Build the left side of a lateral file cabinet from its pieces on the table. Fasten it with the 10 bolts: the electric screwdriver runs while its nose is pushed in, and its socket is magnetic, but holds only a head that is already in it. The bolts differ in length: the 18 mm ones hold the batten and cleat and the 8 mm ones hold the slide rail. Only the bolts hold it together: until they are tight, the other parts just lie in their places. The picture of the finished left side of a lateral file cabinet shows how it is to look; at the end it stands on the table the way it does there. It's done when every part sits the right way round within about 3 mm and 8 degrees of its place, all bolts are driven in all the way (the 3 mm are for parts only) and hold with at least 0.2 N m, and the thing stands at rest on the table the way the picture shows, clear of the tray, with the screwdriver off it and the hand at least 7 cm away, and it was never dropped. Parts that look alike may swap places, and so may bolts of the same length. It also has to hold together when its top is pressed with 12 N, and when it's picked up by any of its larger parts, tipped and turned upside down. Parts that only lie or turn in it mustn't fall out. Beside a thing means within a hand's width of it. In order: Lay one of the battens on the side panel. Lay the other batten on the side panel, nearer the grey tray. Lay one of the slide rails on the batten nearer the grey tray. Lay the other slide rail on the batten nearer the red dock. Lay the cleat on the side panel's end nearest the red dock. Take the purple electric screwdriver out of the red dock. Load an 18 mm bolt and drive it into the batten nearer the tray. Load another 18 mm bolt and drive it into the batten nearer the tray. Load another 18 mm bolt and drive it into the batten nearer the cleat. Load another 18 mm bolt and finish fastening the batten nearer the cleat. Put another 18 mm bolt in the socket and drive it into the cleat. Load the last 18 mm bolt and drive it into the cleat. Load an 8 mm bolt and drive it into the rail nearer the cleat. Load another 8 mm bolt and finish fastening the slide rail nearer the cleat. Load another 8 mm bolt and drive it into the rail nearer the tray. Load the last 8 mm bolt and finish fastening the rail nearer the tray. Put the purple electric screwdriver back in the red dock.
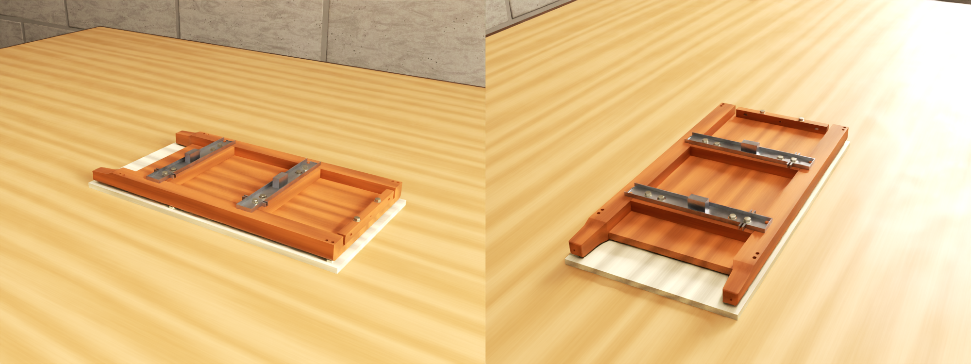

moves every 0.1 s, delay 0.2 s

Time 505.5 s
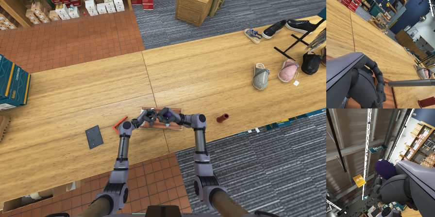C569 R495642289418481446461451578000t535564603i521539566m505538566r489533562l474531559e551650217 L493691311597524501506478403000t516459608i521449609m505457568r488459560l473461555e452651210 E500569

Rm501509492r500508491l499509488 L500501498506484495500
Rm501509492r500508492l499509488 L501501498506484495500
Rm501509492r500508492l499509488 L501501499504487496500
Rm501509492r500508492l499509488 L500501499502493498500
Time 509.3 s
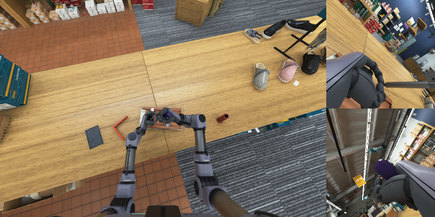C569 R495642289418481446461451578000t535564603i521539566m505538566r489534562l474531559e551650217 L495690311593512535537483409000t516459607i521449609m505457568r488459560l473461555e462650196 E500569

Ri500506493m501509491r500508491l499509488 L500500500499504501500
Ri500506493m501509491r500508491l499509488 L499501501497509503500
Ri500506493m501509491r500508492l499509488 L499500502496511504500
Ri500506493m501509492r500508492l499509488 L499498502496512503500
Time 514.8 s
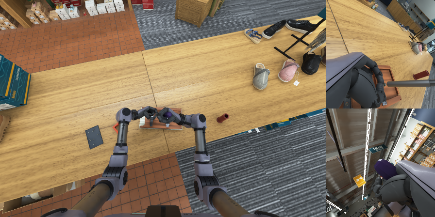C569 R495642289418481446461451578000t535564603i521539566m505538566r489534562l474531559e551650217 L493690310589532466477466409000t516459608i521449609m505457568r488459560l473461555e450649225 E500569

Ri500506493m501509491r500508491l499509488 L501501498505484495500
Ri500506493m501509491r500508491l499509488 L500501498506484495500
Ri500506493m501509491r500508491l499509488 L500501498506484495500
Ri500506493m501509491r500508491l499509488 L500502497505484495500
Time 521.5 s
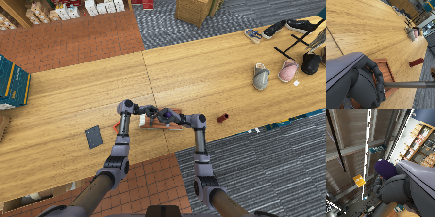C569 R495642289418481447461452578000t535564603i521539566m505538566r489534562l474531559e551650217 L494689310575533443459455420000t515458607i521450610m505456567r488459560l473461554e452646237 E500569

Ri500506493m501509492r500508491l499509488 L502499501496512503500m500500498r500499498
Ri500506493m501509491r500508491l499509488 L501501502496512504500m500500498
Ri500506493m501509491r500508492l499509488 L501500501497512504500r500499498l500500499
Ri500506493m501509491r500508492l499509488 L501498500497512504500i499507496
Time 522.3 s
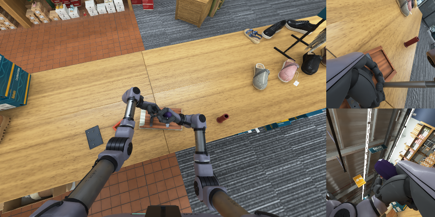C569 R490644286417481447461452578000t535564603i521539566m505538566r489534562l474531559e547653214 L490691307551532420442444440000t515458608i521451610m505455563r488457556l472460551e452637254 E500569

Ri500506493m501509491r500508492l499509488
Ri500506493m501509491r500508492l499509488
Ri500506493m501509491r500508492l499509488 L499500500
Ri500506493m501509491r500508492l499509488
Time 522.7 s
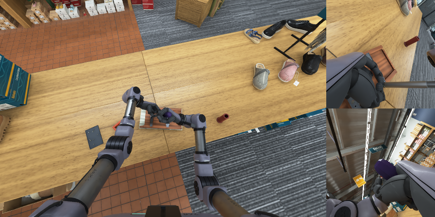C569 R495642289418481447461452578000t535564603i521539566m505538566r489534562l474531559e551650217 L494689310551532420442444441000t515458608i521451610m505455563r488457556l472460551e456634258 E500569

Ri500506493m501509492r500508491l499509488
Ri500506493m501509492r500508491l499509488
Ri500506493m501509492r500508491l499509488
Ri500506493m501509491r500508492l499509488
Ri500506493m501509491r500508492l499509488
Ri500506493m501509491r500508492l499509488
Ri500506493m501509491r500508491l499509488 L500501500501498499500
Ri500506493m501509492r500508491l499509488 L499501500503492497500
Ri500506493m501509492r500508491l499509488 L498501499504486496500
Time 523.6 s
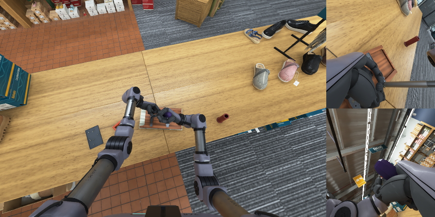C569 R495642289418481446461451578000t535564603i521539566m505538566r489534562l474531559e551650217 L494689310551532420442444441000t515458608i521451610m505455563r488457556l472460551e456634258 E500569

Ri500506493m501509492r500508492l499509488 L498501498505484495500
Ri500506493m501509491r500508492l499509488 L499501498506484495500
Ri500506493m501509491r500508492l499509488 L498501499506484495500t502496498i500504497m500500501r500501501l500500501
Ri500506493m501509491r500508491l499509488 L498501498505483495500m500500502r500501502
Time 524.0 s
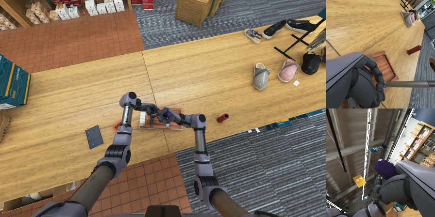C569 R488643288417481447461451578000t535564603i521539566m505538566r489533562l474531559e544652216 L487691309565534432450451429000t515458608i521451610m505455563r488457556l472460551e447642247 E500569

Ri500506493m501509491r500508491l499509488 L499501498505484495500m500500503r500501503l500501502
Ri500506493m501509492r500508491l499509488 L499501498505484495500
Ri500506493m501509492r500508492l499509488 L499501499505484494500
Ri500506493m501509492r500508492l499509488 L498501498505483494500
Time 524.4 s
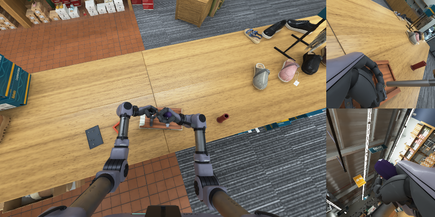C569 R495642289418481446461451578000t535564603i521539566m505538566r489533562l474531559e551650217 L494690310581534453467460414000t515458608i521451610m505455565r488458557l472460552e451647233 E500569

Ri500506493m501509491r500508492l499509488 L499501498506484495500
Ri500506493m501509491r500508492l499509488 L500501498506484495500
Ri500506493m501509491r500508491l499509488 L500501498505484495500
Ri500506493m501509491r500508491l499509488 L499502498505483495500
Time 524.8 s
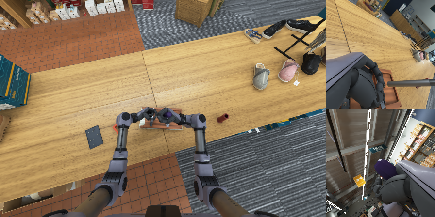C569 R495642289418481446461451578000t535564603i521539566m505538566r489534562l474531559e551650217 L493690310593530477486470406000t515458608i521451610m505455566r488458559l473461553e451650219 E500569

Ri500506493m501509492r500508491l499509488 L499502498506483495500
Ri500506493m501509492r500508492l499509488 L500501498506484495500
Ri500506493m501509492r500508492l499509488 L501501498505484495500
Ri500506493m501509491r500508492l499509488 L501502498505483495500
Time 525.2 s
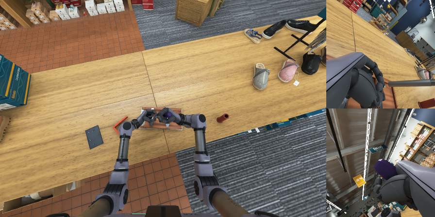C569 R495642289418481446461451578000t535564603i521539566m505538566r489533562l474531559e551650217 L493691311597524502508478403000t515458608i521451610m505455566r488458559l473461553e453651207 E500569

Ri500506493m501509491r500508491l499509488 L501502498506483495500
Ri500506493m501509491r500508491l499509488 L501502498505486495500
Ri500506493m501509491r500508491l499509488 L500502499502492497500
Ri500506493m501509492r500508492l499509488
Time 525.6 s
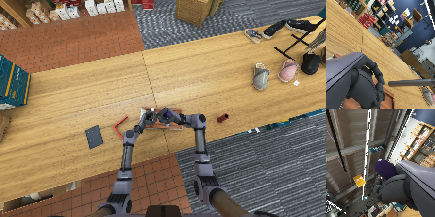C569 R495642289418481446461451578000t535564603i521539566m505538566r489534562l474531559e551650217 L493691311595516528530485406000t515457608i521451610m505455566r488458559l473461553e458651198 E500569

Ri500506493m501509492r500508492l499509488
Ri500506493m501509492r500508492l499509488
Ri500506493m501509491r500508491l499509488
Ri500506493m501509491r500508491l499509488
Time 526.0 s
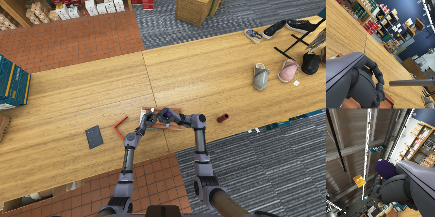C569 R495642289418481446461451578000t535564603i521539566m505538566r489534562l474531559e551650217 L493691311593513535536486408000t515457608i521451610m505455566r488458559l473461553e459650197 E500569

Ri500506493m501509491r500508491l499509488
Ri500506493m501509491r500508492l499509488
Ri500506493m501509492r500508492l499509488
Ri500506493m501509492r500508492l499509488
Ri500506493m501509492r500508492l499509488
Ri500506493m501509491r500508491l499509488
Ri500506493m501509491r500508491l499509488
Ri500506493m501509491r500508491l499509488
Ri500506493m501509491r500508492l499509488
Ri500507493m501509491r500508492l499509488
Ri500507493m501509492r500508492l499509488
Ri500506493m501509492r500508491l499509488
Ri500506493m501509492r500508491l499509488
Ri500506493m501509491r500508491l499509488
Ri500506493m501509491r500508492l499509488
Ri500506493m501509491r500508492l499509488
Ri500506493m501509491r500508492l499509489
Ri500506493m501509491r500508491l499509489
Ri500506493m501509491r500508491l499509488
Ri500506493m501509491r500508491l499509488
Ri500506493m501509491r500508491l499509488
Ri500506493m501509491r500508491l499509488
Ri500506493m501509491r500508491l499509488
Ri500506493m501509491r500508491l499509488
Ri500506493m501509491r500508491l499509488
Ri500506493m501509491r500508491l499509488
Ri500506493m501509491r500508491l499509488
Ri500506493m501509491r500508491l499509488
Ri500506493m501509491r500508491l499509488
Ri500506493m501509491r500508491l499509488
Ri500506493m501509491r500508491l499509488
Ri500506493m501509491r500508491l499509488
Ri500506493m501509492r500508491l499509488
Ri500506493m501509492r500508491l499509488
Ri500506493m501509491r500508491l499509488
Ri500506493m501509491r500508491l499509488
Ri500506493m501509491r500508491l499509488
Ri500506493m501509491r500508492l499509488
Ri500506493m501509491r500508492l499509488
Ri500506493m501509491r500508491l499509488
Ri500506493m501509491r500508491l499509488
Ri500506493m501509491r500508491l499509488
Ri500506493m501509491r500508491l499509488
Ri500506493m501509491r500508491l499509488
Ri500506493m501509491r500508491l499509488
Ri500506492m501509491r500508491l499509487
Ri500506492m501509491r500508491l499509487
Ri500506493m501509491r500508491l499509488
Ri500506493m501509492r500508492l499509488
Ri500506493m501509492r500508492l499509488
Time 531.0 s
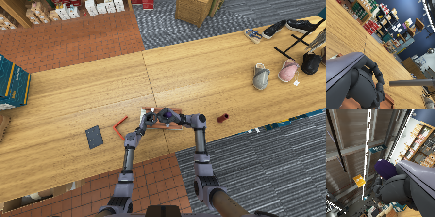C569 R495642289418481446461451578000t535564603i521539566m505538566r489533562l474531559e551650217 L493691311593513534536486408000t515457608i521451610m505455566r488458559l473461553e459650197 E500569

Ri500506493m501509492r500508492l499509488
Ri500506493m501509491r500508492l499509488
Ri500506493m501509491r500508491l499509488
Ri500506493m501509491r500508491l499509488
Ri500506493m501509492r500508491l499509488 L499499500
Ri500506493m501509492r500508492l499509488 L490497500500501501500t501502500i500498499m500501501r500501501l500500501
Ri500506493m501509492r500508492l499509488 L478496500499501503500t500512502i501485501m500501505r500502504l500501504
Ri500506493m501509491r500508492l499509488 L464496502496503509500t501520501i502479501m500501508r500502507l500501505
Ri500506493m501509491r500508492l499509488 L457497504494506515500t500522501i502479500m500500506l500501505
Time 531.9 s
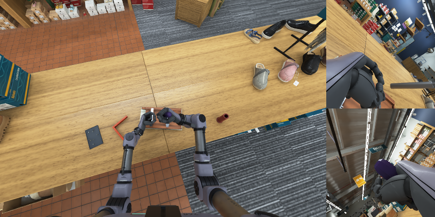C569 R495642289418481446461452578000t535564603i521539566m505538566r489533562l474531559e551650217 L490690311593514534536486408000t515458607i521450609m505456567r488458559l473461554e457650196 E500569

Ri500506493m501509491r500508492l499509488 L452498506493507518500m500500504
Ri500506493m501509492r500508491l499509488 L452501506492507519500
Ri500506493m501509492r500508491l499509488 L450503505492507521500i500498500
Ri500506493m501509492r500508491l499509488 L450504504493507521500
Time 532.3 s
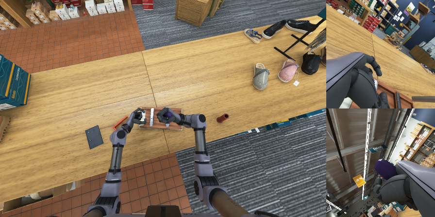C569 R495642289418481447461451578000t535564603i521539566m505538566r489534562l474531559e551650217 L471690312590537524531485406024t515481609i523427609m505457574r489460566l473462559e446651197 E500569

Ri500506493m501509491r500508492l499509488 L452504504494507521500
Ri500506493m501509491r500508492l499509488 L453505505494507522500
Ri500506493m501509491r500508492l499509488 L455506506495508522500
Ri500506493m501509491r500508492l499509488 L454508505496508522500
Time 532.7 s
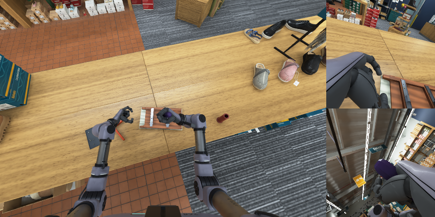C569 R495642289418481447461451578000t535564603i521539566m505538566r489534562l474531559e551650217 L449693313576565509526484405025t515482609i523426610m505457575r489460566l473462559e431650203 E500569

Ri500506493m501509492r500508491l499509488 L454509504496508522500
Ri500506493m501509492r500508491l499509488 L455510503496508523500
Ri500506493m501509492r500508491l499509488 L457510504497508523500
Ri500506493m501509491r500508492l499509488 L461511504498507521500
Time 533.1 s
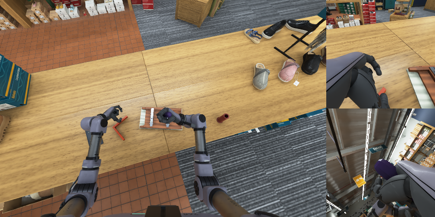C569 R495642289418481447461452578000t535564603i521539566m505538566r489534562l474531559e551650217 L428698314551586497519485403025t515482609i523426610m505457575r489460566l473462559e421647211 E500569

Ri500506493m501509491r500508492l499509488 L469510503499505515500
Ri500506493m501509491r500508492l499509488 L480508502500502509500
Ri500506493m501509492r500508492l499509488 L490506501500501504500
Ri500506493m501509492r500508492l499509488 L496504500
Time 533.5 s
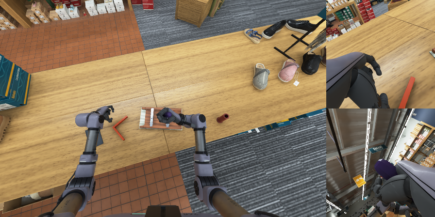C569 R495642289418481447461451578000t535564603i521539566m505538566r489534562l474531559e551650217 L412702315526596491515486402025t515482609i523426610m505457575r489460566l473462559e418645216 E500569

Ri500506493m501509492r500508491l499509488
Ri500506493m501509491r500508491l499509488
Ri500506493m501509491r500508491l499509488
Ri500506493m501509491r500508492l499509488
Ri500506493m501509491r500508492l499509488
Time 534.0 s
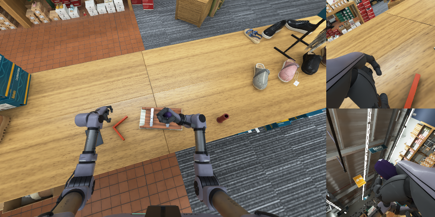C569 R495642289418481446461451578000t535564603i521539566m505538566r489533562l474531559e551650217 L410704315524597490514487402025t515482609i523426610m505457575r489460566l473462559e418645217 E500569

Ri500506493m501509492r500508492l499509488
Ri500506493m501509492r500508492l499509488
Ri500506493m501509492r500508491l499509488
Ri500506493m501509491r500508491l499509488
Ri500506493m501509491r500508491l499509488
Ri500506493m501509491r500508492l499509488
Ri500507493m501509491r500508492l499509488
Ri500507493m501509491r500508492l499509488
Ri500506493m501509492r500508492l499509488
Ri500506493m501509492r500508491l499509488
Ri500506493m501509492r500508491l499509488 B500497501
Ri500506493m501509491r500508491l499509488 B500490503
Ri500506493m501509491r500508492l499509488 B501481506
Ri500506493m501509491r500508492l499509488 B501472509
Ri500506493m501509491r500508492l499509488 B502464512
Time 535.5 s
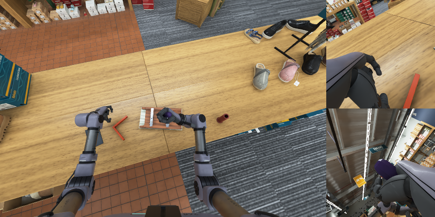C569 R492644289417481447461451578000t535564603i521539566m505538566r489534562l474531559e548653217 L407706316524597490513487402025t515482609i523426610m505457575r489460566l473462559e415648218 E500569

Ri500506493m501509491r500508491l499509488 B502456514
Ri500506493m501509491r500508491l499509488 B502449516
Ri500506493m501509491r500508491l499509488 B503443518
Ri500506493m501509492r500508492l499509488 B503439520
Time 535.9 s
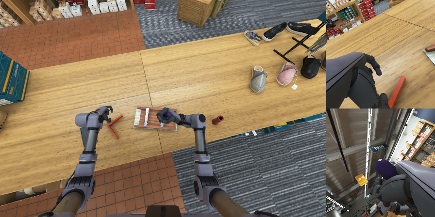C570 R490645286418481447461451578000t535564603i521539566m505538566r489534562l474531559e546653214 L405707313524597490514487402025t515482609i523426610m505457575r489460566l473462559e413648214 E500569

Ri500506493m501509492r500508492l499509488 B503434522
Ri500506493m501509492r500508492l499509488 B503433522
Ri500506493m501509491r500508491l499509488 B504430523
Ri500506493m501509491r500508491l499509488 B504430522
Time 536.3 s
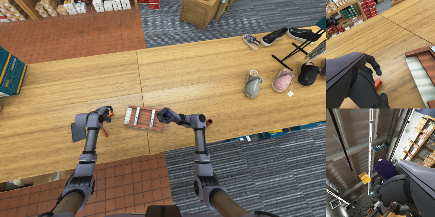C568 R495640286418481446460451578000t535564603i521539566m505538566r489534562l474531559e552649214 L410702312524597491515487402025t515482609i523426610m505457575r489460566l473462559e418643213 E500569

Ri500506493m501509491r500508491l499509488 B504430522
Ri500506493m501509491r500508492l499509488 B503434521
Ri500506493m501509491r500508492l499509488 B503437521
Ri500506493m501509491r500508492l499509489 B503440520
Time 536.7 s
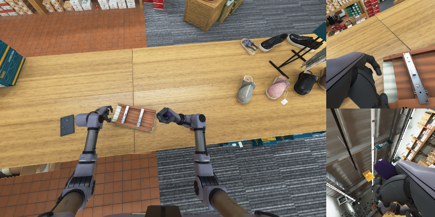C569 R497641283418481446460451578000t535564603i521539566m505538566r489533562l474531559e554650212 L412704310525596491515487402025t515482609i523426610m505457575r489460566l473462559e420645211 E500569

Ri500506493m501509491r500508491l499509489 B503446518
Ri500506493m501509492r500508491l499509488 B502452515
Ri500506493m501509491r500508491l499509488 B502458514
Ri500506493m501509491r500508491l499509488 B502467511
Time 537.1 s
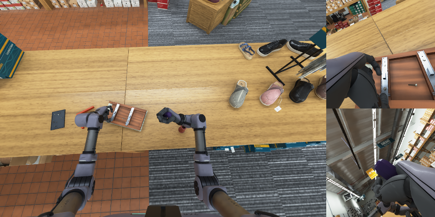C569 R492640289418481447461452578000t535564603i521539566m505538566r489534562l474531559e548649217 L407703316524596490514487402025t515482609i523426610m505457575r489460566l473462559e415644217 E500569

Ri500506493m501509491r500508491l499509488 B501475508
Ri500506493m501509491r500508491l499509488 B500484505
Ri500506493m501509491r500508491l499509488 B500493502
Ri500506493m501509491r500508491l499509488
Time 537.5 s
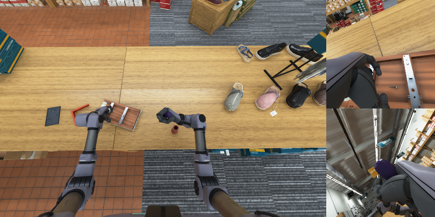C569 R494646287418481447461451578000t535564603i521539566m505538566r489534562l474531559e550655215 L409708314524597490514487402025t515482609i523426610m505457575r489460566l473462559e417650215 E500569

Ri500506493m501509491r500508491l499509488
Ri500506493m501509491r500508491l499509488
Ri500506493m501509491r500508491l499509488
Ri500506493m501509492r500508491l499509488
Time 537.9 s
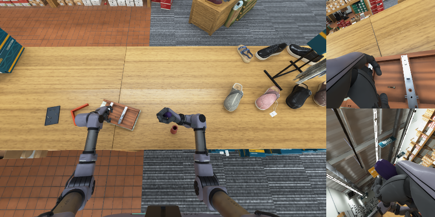C569 R491644289418481446460451578000t535564603i521539566m505538566r489534562l474531559e548652217 L406706315524597490515487402025t515482609i523426610m505457575r489460566l473462559e415647217 E500569

Ri500506493m501509492r500508492l499509488
Ri500506493m501509491r500508492l499509488
Ri500506493m501509491r500508491l499509488
Ri500506493m501509491r500508491l499509488
Ri500506493m501509491r500508491l499509488
Ri500506493m501509491r500508491l499509488
Ri500506493m501509491r500508491l499509488
Ri500506493m501509491r500508491l499509488
Ri500506493m501509491r500508491l499509488
Ri500506493m501509491r500508491l499509488
Ri500506493m501509491r500508491l499509488
Ri500506493m501509491r500508491l499509488
Ri500506493m501509491r500508491l499509488
Ri500506493m501509491r500508491l499509488
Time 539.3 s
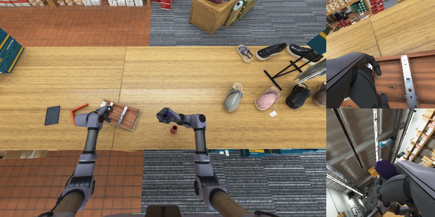C569 R491644289418481446460451578000t535564603i521539566m505538566r489533562l474531559e548652217 L406706315524597490515487402025t515482609i523426610m505457575r489460566l473462559e415647217 E500569

Ri500506493m501509491r500508491l499509488
Ri500506493m501509491r500508491l499509488
Ri500506493m501509491r500508491l499509488
Ri500506493m501509491r500508492l499509488
Ri500506493m501509491r500508492l499509488
Ri500506493m501509491r500508491l499509488
Ri500506492m501509491r500508491l499509488
Ri500506492m501509491r500508491l499509488
Ri500506493m501509491r500508491l499509488
Ri500506493m501509491r500508491l499509488
Ri500506493m501509492r500508491l499509488
Ri500506493m501509492r500508491l499509487
Ri500506493m501509491r500508492l499509487
Ri500506493m501509491r500508492l499509488
Ri500506493m501509491r500508492l499509488
Ri500506493m501509491r500508491l499509488
Ri500506493m501509491r500508491l499509488
Ri500506493m501509492r500508491l499509488
Ri500506493m501509492r500508492l499509488
Ri500506493m501509492r500508492l499509488
Ri500506493m501509491r500508492l499509488
Ri500506493m501509491r500508491l499509488
Ri500506493m501509491r500508491l499509488
Ri500506493m501509491r500508491l499509488
Ri500506493m501509492r500508492l499509488
Ri500506493m501509492r500508492l499509488
Ri500506493m501509492r500508492l499509488
Ri500506493m501509491r500508492l499509488
Ri500506493m501509491r500508491l499509488
Ri500506493m501509491r500508491l499509488
Ri500506493m501509491r500508491l499509488
Ri500506493m501509491r500508492l499509488
Ri500506493m501509492r500508492l499509488
Ri500506493m501509492r500508492l499509488
Ri500506493m501509492r500508492l499509488
Ri500506493m501509491r500508491l499509488
Ri500506493m501509491r500508491l499509488
Ri500506493m501509491r500508491l499509488
Ri500506493m501509491r500508492l499509488
Ri500506493m501509491r500508492l499509488
Ri500506493m501509492r500508492l499509488
Ri500506493m501509492r500508491l499509488
Ri500506493m501509492r500508491l499509488
Ri500506493m501509491r500508491l499509488
Ri500506493m501509491r500508492l499509488
Ri500506493m501509491r500508492l499509488
Ri500506493m501509491r500508492l499509488
Ri500506493m501509491r500508492l499509488
Ri500506493m501509491r500508491l499509488
Ri500506493m501509492r500508491l499509488
Ri500506493m501509492r500508491l499509488
Ri500506493m501509492r500508492l499509488
Ri500506493m501509491r500508492l499509488
Ri500506493m501509491r500508492l499509488
Ri500506493m501509491r500508491l499509488
Ri500507493m501509491r500508491l499509488
Ri500507493m501509491r500508491l499509488
Ri500506493m501509491r500508492l499509488
Ri500506493m501509492r500508492l499509488
Ri500506493m501509492r500508492l499509488
Ri500506493m501509492r500508491l499509488
Ri500506493m501509491r500508491l499509488
Ri500506493m501509491r500508491l499509488 Lt500497500i500501500
Ri500506493m501509491r500508492l499509488 L503505501t500494500i499505500
Ri500506493m501509491r500508492l499509488 L506510501t500490500i499508500
Ri500506493m501509491r500508492l499509488 L507513501t500489500i499510500
Ri500506493m501509491r500508491l499509488 L507514500i499511500
Ri500506493m501509491r500508491l499509488 L506515500i499505500
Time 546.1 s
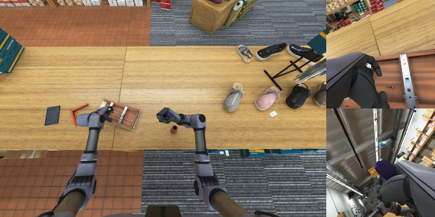C569 R491644289418481446460451578000t535564603i521539566m505538566r489534562l474531559e548652217 L407708315524597490515487402017t515476609i523430610m505457575r489460566l473462559e416648217 E500569

Ri500506493m501509491r500508491l499509488 L505515501500499500500t500497500i499505500
Ri500506493m501509491r500508492l499509488 L503513501t500496500i500503500
Ri500506493m501509492r500508492l499509488 L502512500t500504499i499504499m500500499
Ri500506493m501509492r500508492l499509488 L502509500t501500498i500506498m500500497r500500498l500500498
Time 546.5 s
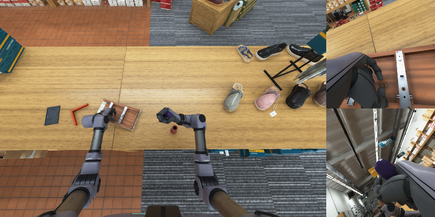C569 R491644289418481446460451578000t535564603i521539566m505538566r489534562l474531559e548652217 L410714315525596490515486402004t515468609i522440610m505457575r489460566l473462559e420649219 E500569

Ri500506493m501509492r500508491l499509488 Lt501497497i500507497r500500497
Ri500506493m501509491r500508491l499509488 L500501502m500500497r500500497l500500497
Ri500506493m501509491r500508491l499509488 L499500503t499498501i500496502m500500502r500500502l500500502
Ri500506493m501509491r500508491l499509488 L500500503t499500502
